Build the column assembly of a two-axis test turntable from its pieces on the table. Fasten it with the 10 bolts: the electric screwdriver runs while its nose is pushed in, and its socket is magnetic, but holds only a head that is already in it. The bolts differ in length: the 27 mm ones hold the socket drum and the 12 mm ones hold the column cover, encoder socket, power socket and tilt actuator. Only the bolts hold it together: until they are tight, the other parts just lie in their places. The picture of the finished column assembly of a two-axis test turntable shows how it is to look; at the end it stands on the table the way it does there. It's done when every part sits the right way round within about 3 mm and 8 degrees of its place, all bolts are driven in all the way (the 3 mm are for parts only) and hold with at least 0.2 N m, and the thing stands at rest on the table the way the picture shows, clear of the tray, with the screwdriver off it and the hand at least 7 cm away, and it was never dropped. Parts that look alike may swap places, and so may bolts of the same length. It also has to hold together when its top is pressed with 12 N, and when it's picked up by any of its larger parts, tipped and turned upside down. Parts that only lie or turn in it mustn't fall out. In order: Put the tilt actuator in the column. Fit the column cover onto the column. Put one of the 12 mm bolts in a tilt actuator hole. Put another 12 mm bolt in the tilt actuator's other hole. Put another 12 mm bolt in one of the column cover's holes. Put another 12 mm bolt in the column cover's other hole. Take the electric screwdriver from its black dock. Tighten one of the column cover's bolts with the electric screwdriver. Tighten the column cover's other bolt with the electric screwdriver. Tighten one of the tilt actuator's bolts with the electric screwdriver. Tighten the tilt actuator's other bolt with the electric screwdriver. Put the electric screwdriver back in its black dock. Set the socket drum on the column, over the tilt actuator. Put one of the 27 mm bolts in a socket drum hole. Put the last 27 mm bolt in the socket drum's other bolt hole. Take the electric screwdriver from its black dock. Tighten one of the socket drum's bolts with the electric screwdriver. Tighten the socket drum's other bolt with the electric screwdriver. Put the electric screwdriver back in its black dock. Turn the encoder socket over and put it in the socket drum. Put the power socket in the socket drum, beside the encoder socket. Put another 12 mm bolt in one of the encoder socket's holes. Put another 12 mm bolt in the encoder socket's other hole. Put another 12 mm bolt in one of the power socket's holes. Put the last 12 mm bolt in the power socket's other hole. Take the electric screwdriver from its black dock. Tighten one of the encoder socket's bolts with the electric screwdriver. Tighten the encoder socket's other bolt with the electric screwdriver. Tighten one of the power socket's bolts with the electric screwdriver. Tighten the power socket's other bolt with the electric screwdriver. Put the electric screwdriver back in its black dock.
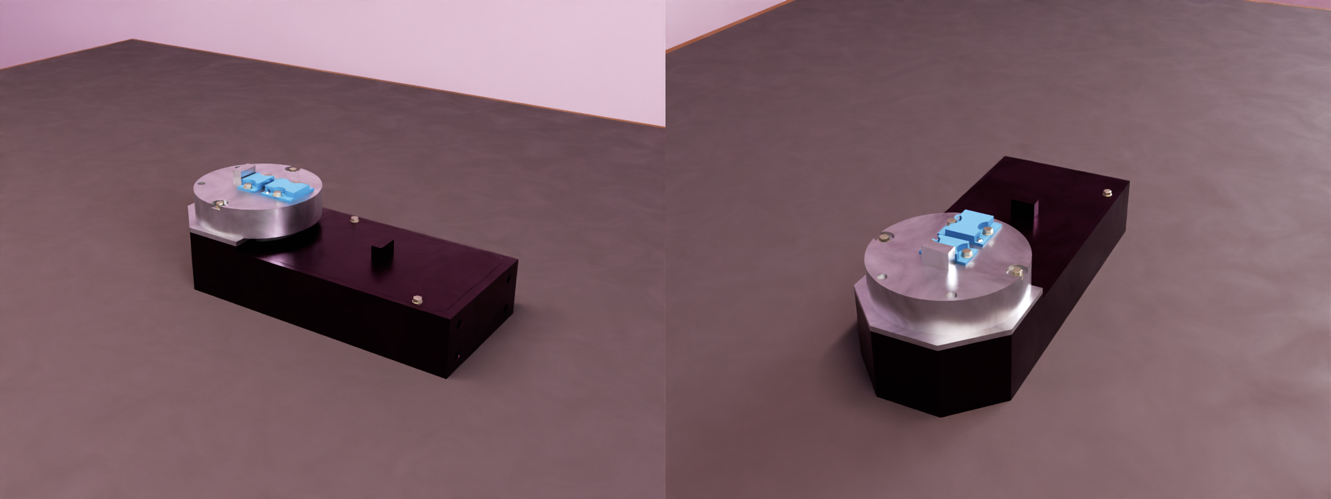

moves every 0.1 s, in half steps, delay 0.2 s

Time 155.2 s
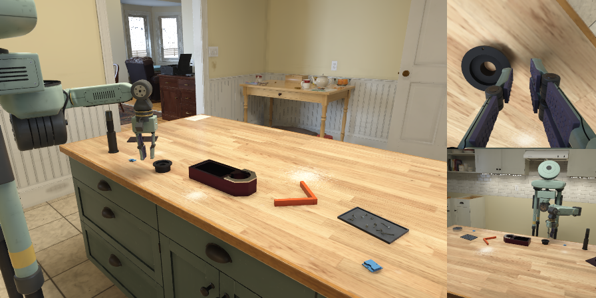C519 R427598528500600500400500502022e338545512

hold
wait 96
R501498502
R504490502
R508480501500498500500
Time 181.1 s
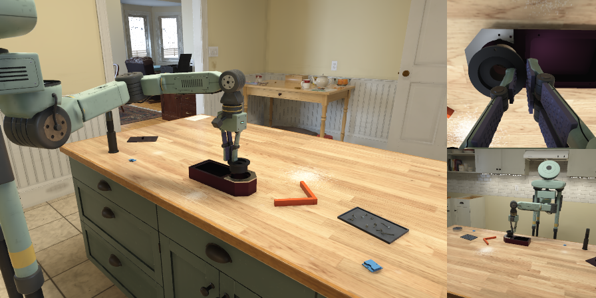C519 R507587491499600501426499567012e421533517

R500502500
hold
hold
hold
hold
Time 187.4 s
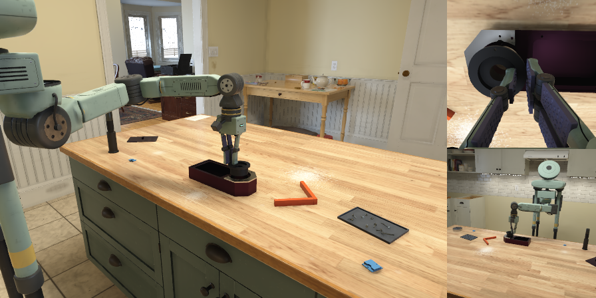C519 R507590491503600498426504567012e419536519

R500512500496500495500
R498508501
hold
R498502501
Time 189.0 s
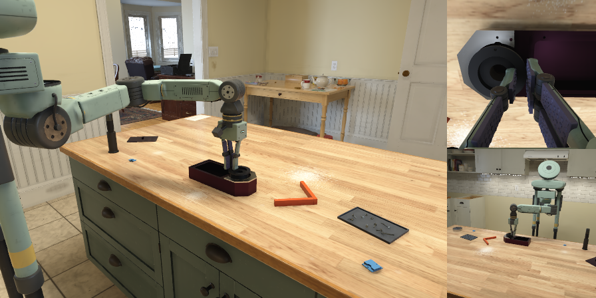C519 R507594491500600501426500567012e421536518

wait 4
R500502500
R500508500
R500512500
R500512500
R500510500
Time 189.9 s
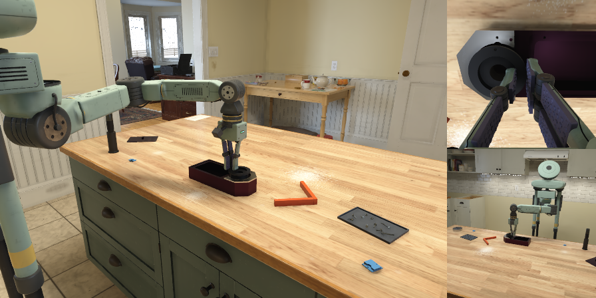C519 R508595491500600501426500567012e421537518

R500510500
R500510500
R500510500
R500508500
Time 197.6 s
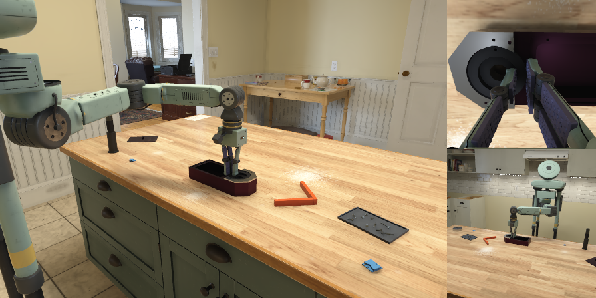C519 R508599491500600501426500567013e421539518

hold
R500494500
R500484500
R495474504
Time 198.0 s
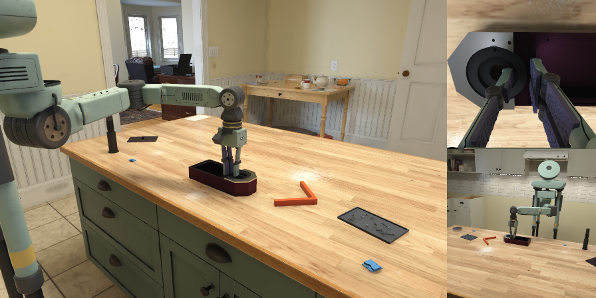C519 R508599491500600501426500567021e421539518

R491468512500498500500
R483468526500494500500
R472468545500490500500
R460470562498486501500
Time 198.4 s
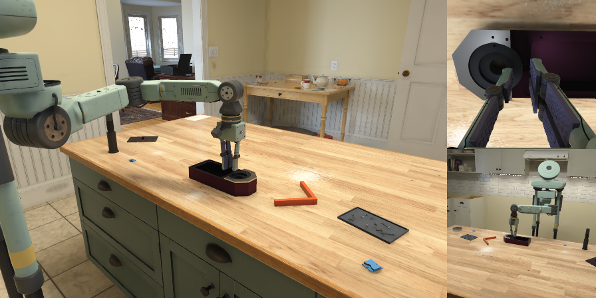C519 R506593494501600501424500566021e419535519

R451472574498484501500
R446474581500482500500
R443474583500480500500
R442476584501480502500
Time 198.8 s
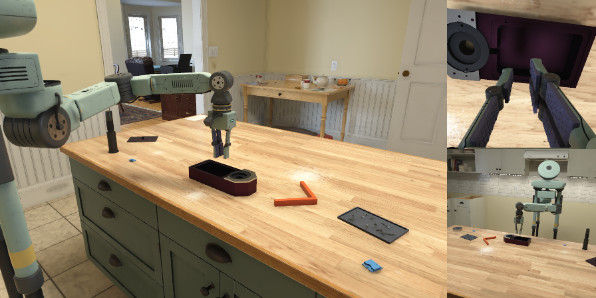C519 R496587508500600500418500557021e407533522

R443480583501482502500
R444484585500480500500
R446490583500480500500
R444494585501480502500
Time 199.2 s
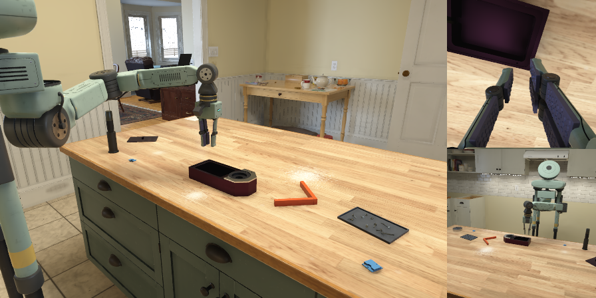C519 R485583524500600500411500546021e397531524

R447498585501480502500
R447500588500480500500
R444504585500480500500
R441508587500480500500
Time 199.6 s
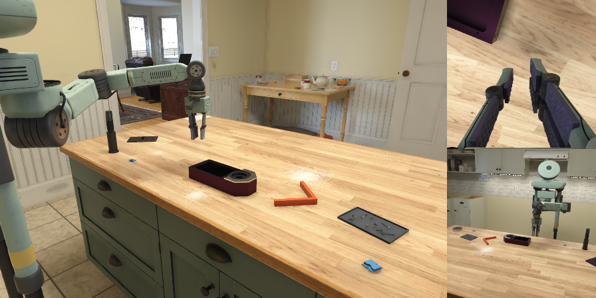C519 R473581544500600500405500531021e385531524

R443512583500482500500
R443520583501482502500
R442528581503480500500
R443536583503480500500
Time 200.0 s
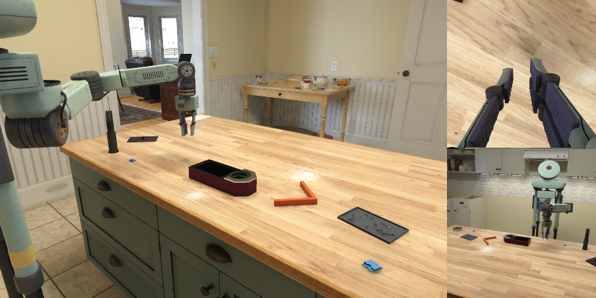C519 R460584562500600499401500517021e379532524

R448542579500482500500
R453546576500482500500
R458544569503484500500
R460538562503486500500
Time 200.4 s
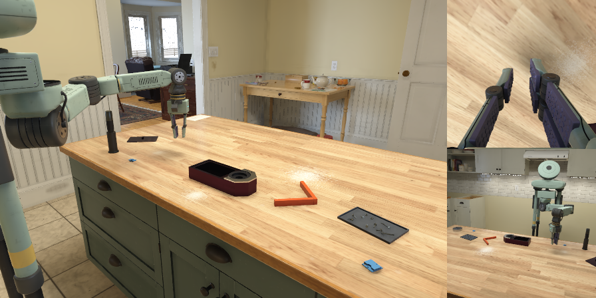C519 R450591577500600499400500505021e377536525

R466532550502488499500
R474524538502492499500
R481518525501494502500
R490510513
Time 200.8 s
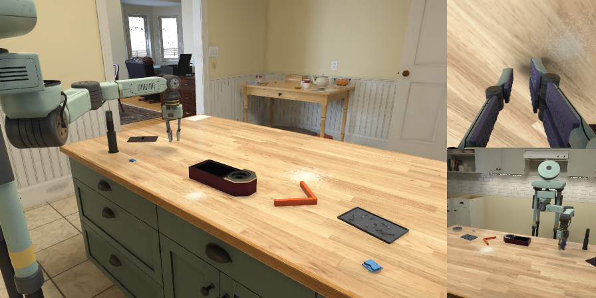C519 R441600590501600500400501494021e378541525

R493506508
hold
R498502501
R500500500500498500500
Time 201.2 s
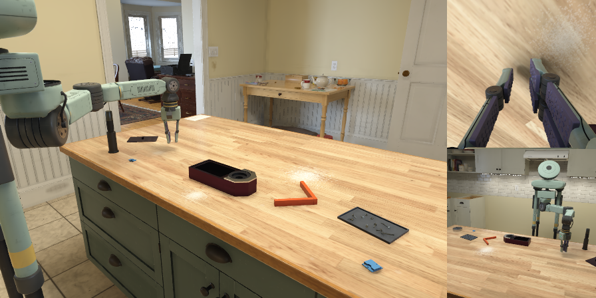C519 R440601592500600500400500493021e379541525

hold
hold
hold
hold
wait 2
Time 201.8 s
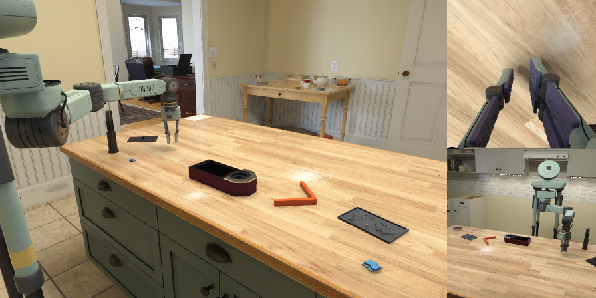C519 R440601592500600500400500492021e379541525

B500502500
B500507500
B500513500
B500519500
B500525500
B500529500
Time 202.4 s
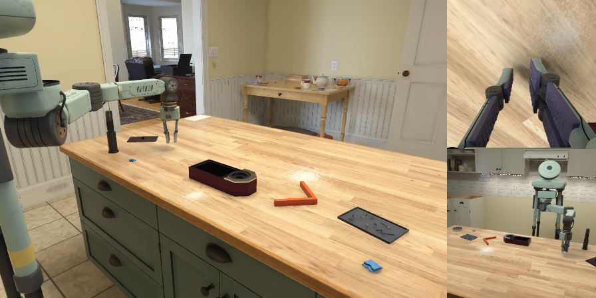C519 R437601594500600500400500492021e375541529

B500534500
B500537501
B500539501
B500542500
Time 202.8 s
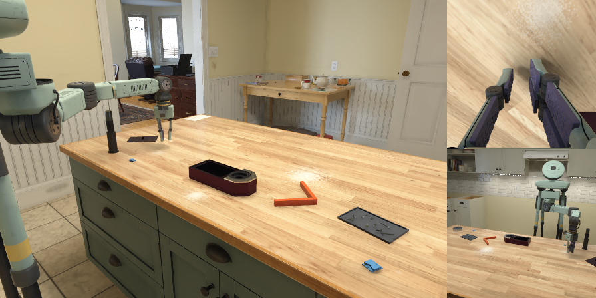C519 R428601603500600500400500492021e365541538

B500544500
B500544500
R500500500 B500544500
B500541500
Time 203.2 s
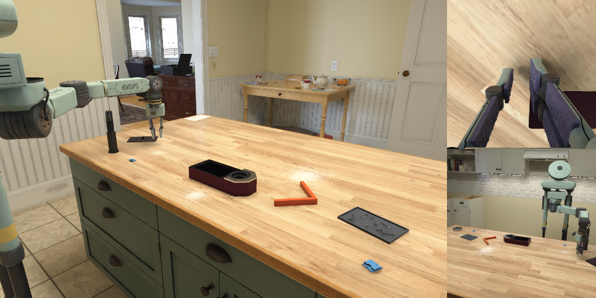C519 R414601615500600500400500492021e352541550

B500538501
B500535501
B500533500
B500528500
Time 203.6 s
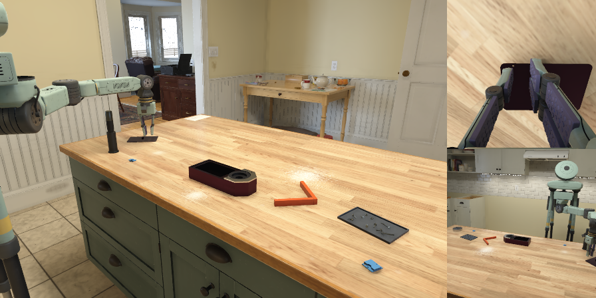C519 R403601625500600500400500492021e342541558

B500523500
B500518500
B500512500
B500506500
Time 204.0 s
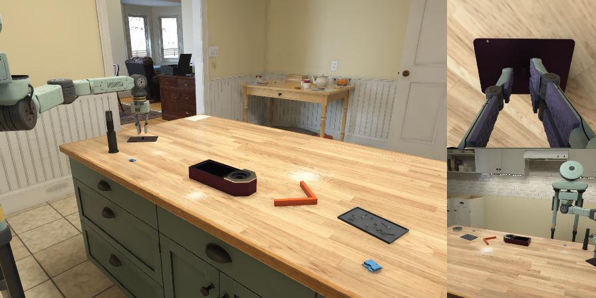C519 R393601634500600500400500492021e332542568

hold
hold
hold
hold
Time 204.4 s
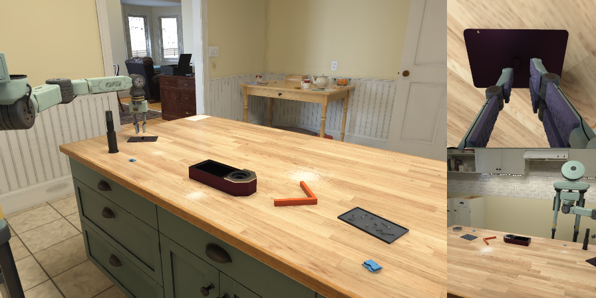C519 R391601636500600500400500492021e331542569

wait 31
R502502499
R506510498
R508518497
R509522495
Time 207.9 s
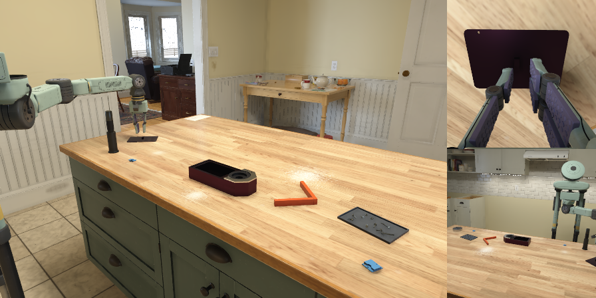C519 R392602636500600500400500492021e331542569

R508522497
R506524498
R502524499
R500518500
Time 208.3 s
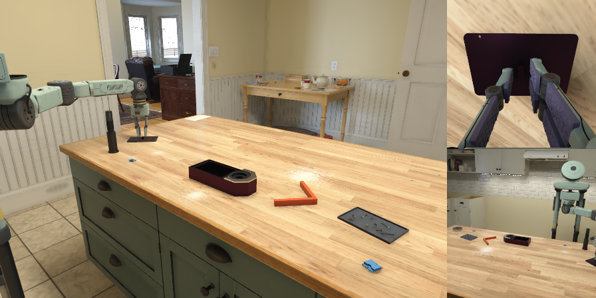C519 R393607635500600500400500492021e332544569

R498512501
hold
hold
R500500500500500500478
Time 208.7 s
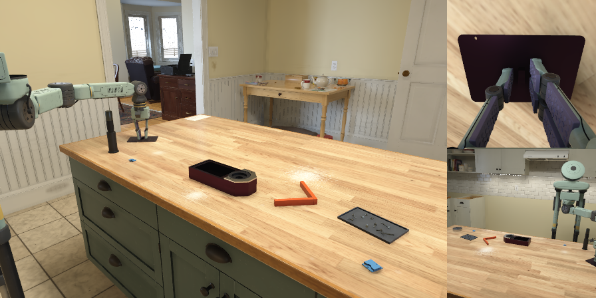C519 R393610635500600500400500492021e332545569

hold
hold
hold
hold
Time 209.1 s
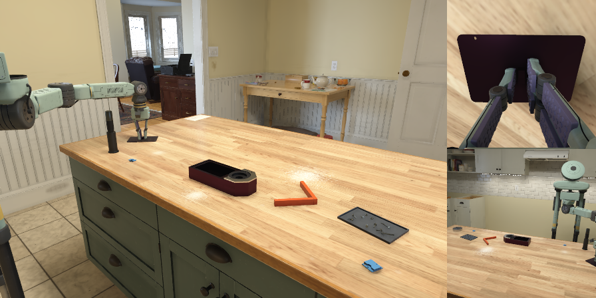C519 R393610635500600500400500492010e332546569

hold
hold
hold
hold
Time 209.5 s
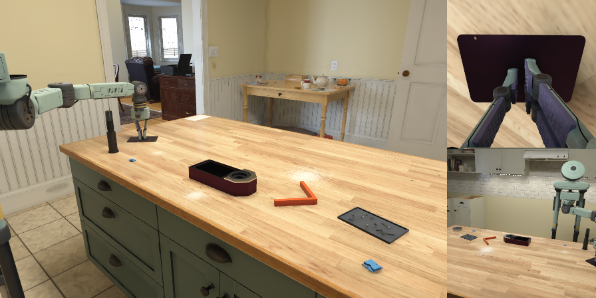C519 R393610635500600500400500492007e332546569

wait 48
R500494500
R500484500
R500468500
R500452500
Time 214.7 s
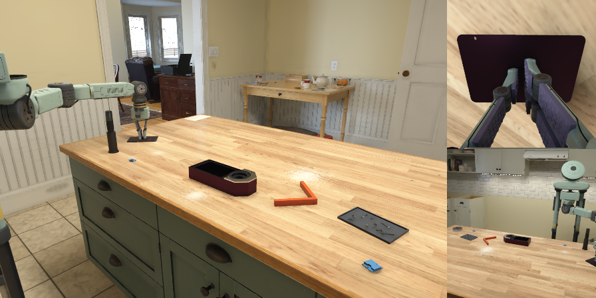C519 R393609635500600500400500492007e332545569

R500444500
R500446500
R501454502
R500470500
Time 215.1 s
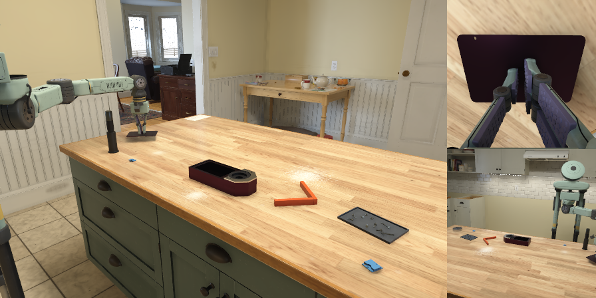C519 R393599635500600500400500492007e332540569

R500482500
R500488500
R500492500
R502496499
